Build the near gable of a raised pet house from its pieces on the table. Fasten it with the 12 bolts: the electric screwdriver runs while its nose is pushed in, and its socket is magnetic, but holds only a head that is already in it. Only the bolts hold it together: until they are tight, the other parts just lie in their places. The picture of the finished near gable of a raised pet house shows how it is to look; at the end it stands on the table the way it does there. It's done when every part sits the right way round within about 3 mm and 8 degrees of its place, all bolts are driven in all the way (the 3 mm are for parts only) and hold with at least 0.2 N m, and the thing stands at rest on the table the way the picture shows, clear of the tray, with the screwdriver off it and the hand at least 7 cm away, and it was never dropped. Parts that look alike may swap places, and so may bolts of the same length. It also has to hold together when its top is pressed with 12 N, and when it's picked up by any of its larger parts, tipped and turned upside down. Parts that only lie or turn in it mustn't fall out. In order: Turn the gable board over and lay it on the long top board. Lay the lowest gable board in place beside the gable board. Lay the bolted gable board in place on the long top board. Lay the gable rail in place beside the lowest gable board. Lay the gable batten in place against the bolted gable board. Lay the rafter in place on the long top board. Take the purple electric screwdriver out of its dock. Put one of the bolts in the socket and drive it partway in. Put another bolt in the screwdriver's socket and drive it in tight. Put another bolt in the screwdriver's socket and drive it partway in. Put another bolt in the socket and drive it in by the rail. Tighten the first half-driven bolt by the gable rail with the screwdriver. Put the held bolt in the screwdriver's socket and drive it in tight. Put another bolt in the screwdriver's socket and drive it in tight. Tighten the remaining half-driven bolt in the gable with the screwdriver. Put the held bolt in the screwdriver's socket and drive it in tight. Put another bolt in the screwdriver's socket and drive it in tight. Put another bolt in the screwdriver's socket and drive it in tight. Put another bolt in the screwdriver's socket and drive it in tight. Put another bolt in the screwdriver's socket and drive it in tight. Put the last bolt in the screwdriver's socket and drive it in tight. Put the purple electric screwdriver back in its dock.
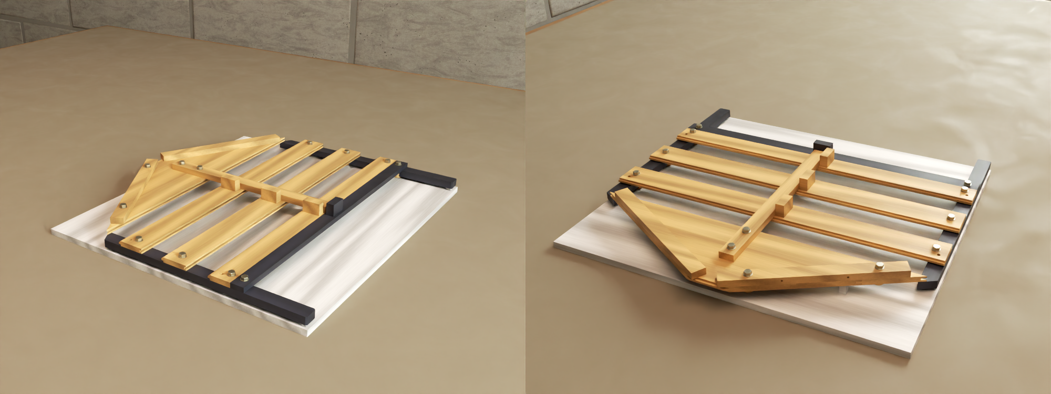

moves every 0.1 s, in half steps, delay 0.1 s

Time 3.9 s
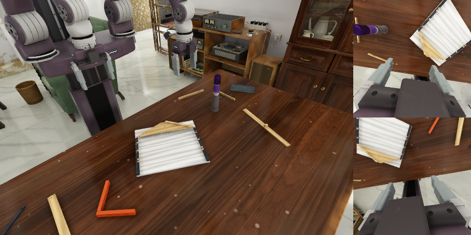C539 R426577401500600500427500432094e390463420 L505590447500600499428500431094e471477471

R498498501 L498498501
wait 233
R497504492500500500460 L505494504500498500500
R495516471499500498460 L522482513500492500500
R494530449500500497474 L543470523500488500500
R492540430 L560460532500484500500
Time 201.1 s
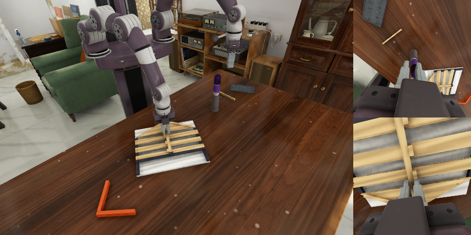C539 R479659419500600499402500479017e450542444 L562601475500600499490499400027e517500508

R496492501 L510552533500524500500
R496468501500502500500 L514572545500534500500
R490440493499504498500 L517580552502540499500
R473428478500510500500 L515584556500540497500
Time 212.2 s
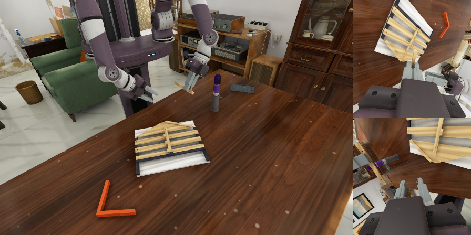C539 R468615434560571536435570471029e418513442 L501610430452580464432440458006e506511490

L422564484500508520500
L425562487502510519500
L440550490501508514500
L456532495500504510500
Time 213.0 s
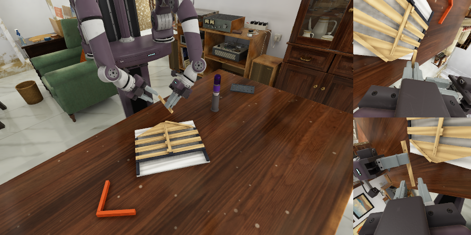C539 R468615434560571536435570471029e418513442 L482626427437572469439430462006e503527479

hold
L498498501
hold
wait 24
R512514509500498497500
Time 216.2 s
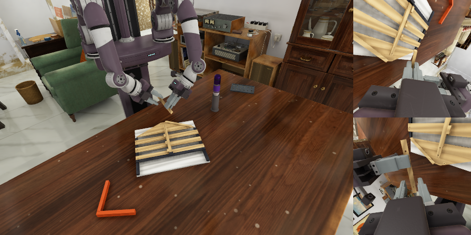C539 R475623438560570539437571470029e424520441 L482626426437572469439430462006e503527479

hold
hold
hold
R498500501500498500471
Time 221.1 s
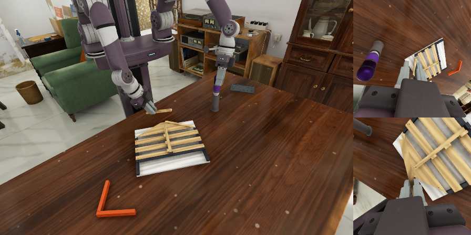C539 R465634429536592517484524404011e426519445 L547606447487596477465474410018e517506498

R476526485468448514500 L560478592526470488500
R475526487472446516500 L549476598526470488500
R475524487475446517500 L538476597524474489500
R475524487477444520500 L526482578520480493500
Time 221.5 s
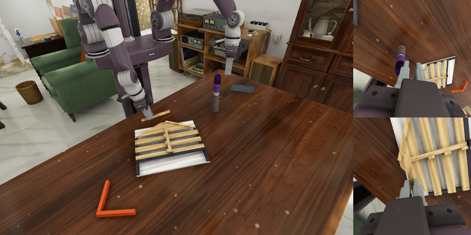C539 R460640426520598509523504403011e429521445 L558602466498600492484492402018e518501505

R475524487480444520500 L516488554515486496500
R476530485484444522500 L507492530510492497500
R476538488489446521500 L502496516506496498500
R482542493492464513500 L497496510
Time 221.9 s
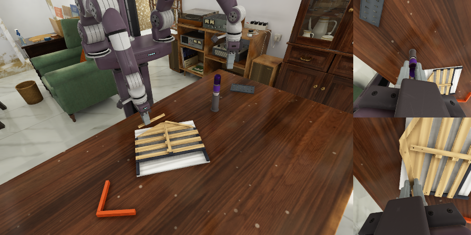C539 R455647423503600502561500421011e435526443 L561601474500600499491499400018e518499507

R490540497495484506500 L498496507502498499500
R494526502497494502500 L496496505
R497514502
R498506501500500500500
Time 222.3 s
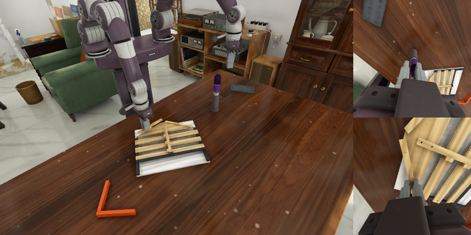C539 R454653423500600500567500426011e437531442 L561600475500600499492499400018e517499507

hold
R497500500
hold
hold
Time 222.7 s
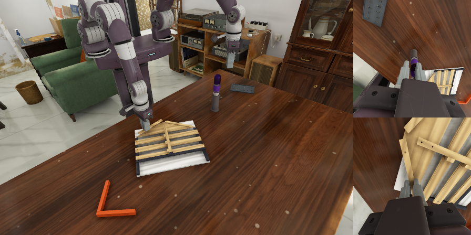C539 R454654422499600500567501426011e437532442 L561600474500600499492500400018e517499507

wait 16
R498500501
R500508503497500500500
R501516502496500501500
R500516500
R497512500
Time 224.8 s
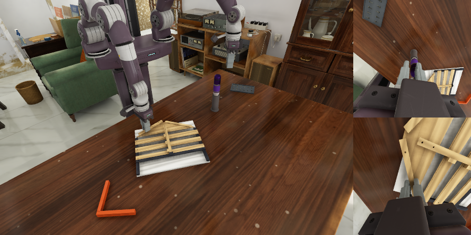C539 R455656423499600499567500426011e439534442 L561600475500600499492500400018e517499507

R497510500
R498506501
R498506501
hold
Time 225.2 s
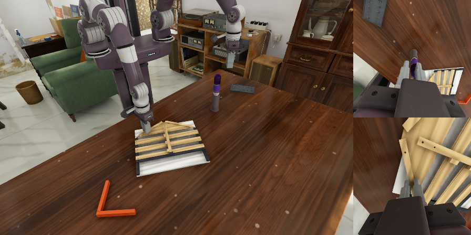C539 R454658423499600499567500426011e439535442 L561600475500600499492499400018e517499507

hold
hold
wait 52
R498506501500500500515
R498506501500500500508
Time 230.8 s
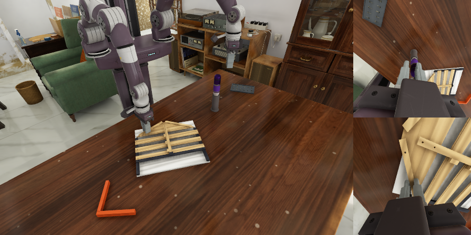C539 R454658423499600499567500426011e439535442 L561600475500600499492499400018e517499507

hold
hold
hold
R498480501
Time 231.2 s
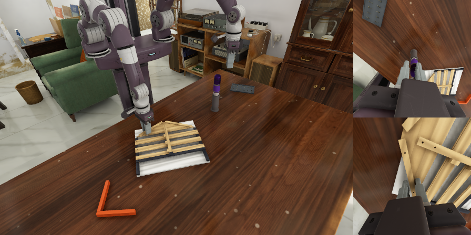C539 R454659423499600499567500426019e439536442 L561600474500600499492500400018e517499507

R500454503499502498500
R508432504499512498500
R516418505500526500540
R526414508502540499540 L498498501
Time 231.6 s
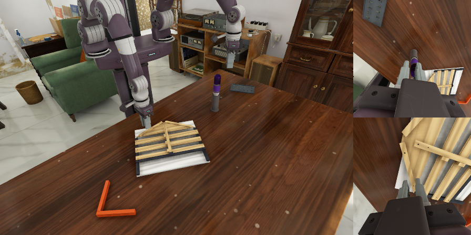C539 R456645423499600498559499420031e437524446 L561600475500600500492500400018e517499507

R534416512502552499531
R536418515503558500500
R535418516502560499500
R533418517502560499500
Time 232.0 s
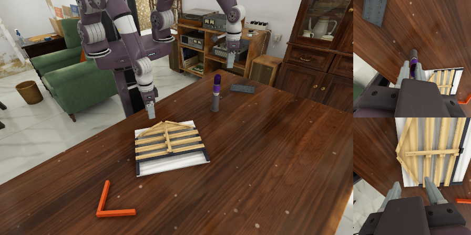C539 R464628426500600498523498403062e436512453 L561600474500600500492500400018e517499507

R535416519502560499500
R535418519503560500500
R535418519503562500500
R535422519502560499500
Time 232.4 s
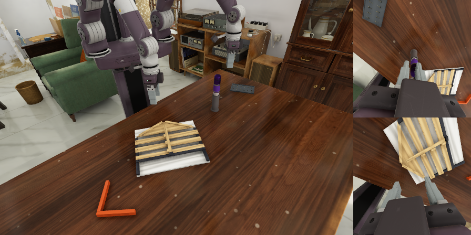C539 R472610429500600499478499402062e435502460 L561600475500600500492500400018e517499507

R533424520502558499500
R527438519503546500500
R516456515503532500500
R510474510502520499500
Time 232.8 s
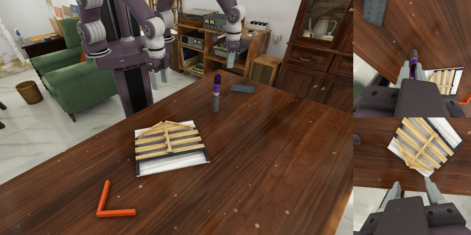C539 R478598433499600500447500415062e433497465 L561600475500600499492499400018e517499507

R505484504502510499500
R501492502502504499500
R500494503
R500496503500502500500
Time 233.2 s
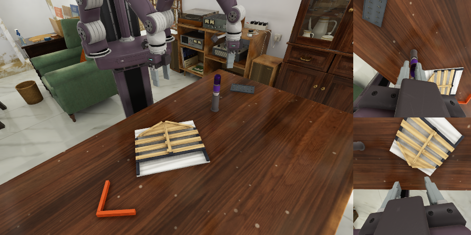C539 R479595433500600501443501418062e433497466 L561600474500600499492500400018e517499507

hold
hold
hold
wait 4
B502502507
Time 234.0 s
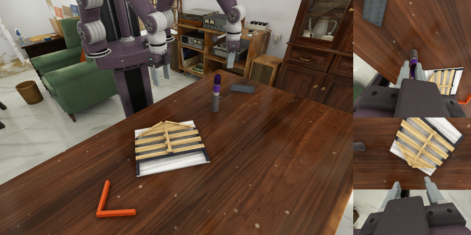C539 R479595433500600500442500419062e433497466 L561600474500600499492499400018e517499507

B505505519
B508509534
B511512547
B514516558
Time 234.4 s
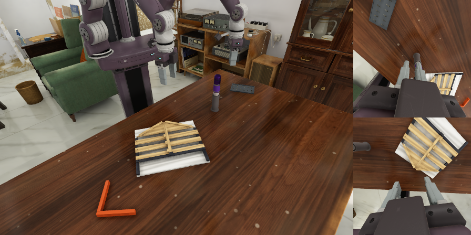C539 R492595437500600501450501413062e444497465 L570600486501600500501500400018e524499515

B516518566
B517519572
B517520574
B517520572
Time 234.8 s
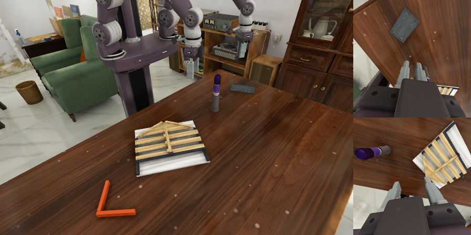C539 R521595451500600500469500405062e467497468 L587600514500600500522500402018e535499533

B516518567
B514516559
B512513550
B509510537
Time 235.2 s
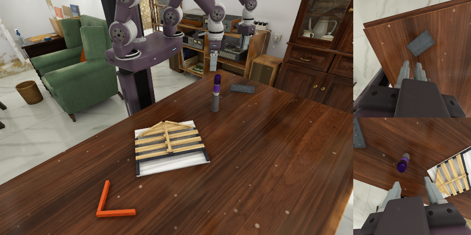C539 R543595468499600500486500401062e487496475 L596600542500600499539499408018e542499551

B506506523
hold
hold
hold
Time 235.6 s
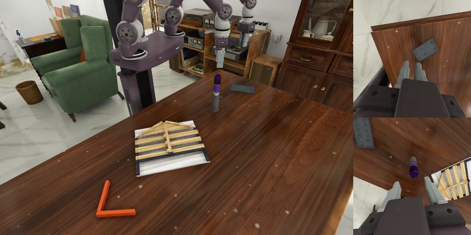C539 R547595472500600500490500400062e491496476 L597600548501600500542499409018e543499555

R497498500
hold
hold
hold
